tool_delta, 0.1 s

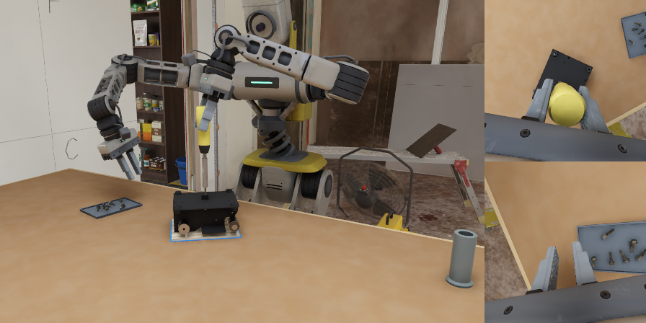R -319 319 1189, 35 93 12, -56 31 -77, 20. L -98 146 996, -33 94 -11, -34 0 94, 34. Base. Camera 418, 0 23 97, 100 0 0

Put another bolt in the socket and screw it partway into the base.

R470510504485474517500 L496496509500500500490 B500500500
